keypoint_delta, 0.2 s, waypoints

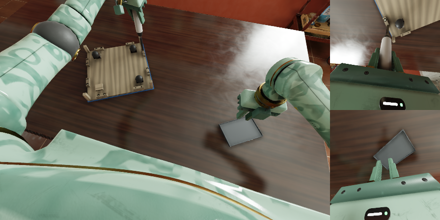R 276 458 199, 0 100 0, 98 0 -21, 20. L -114 377 615, 15 95 29, -89 0 45, 30. Base. Camera 1321, 0 90 44, 100 0 0

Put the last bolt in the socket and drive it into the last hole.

R500500500 L501500502527501484474501511 B500500500
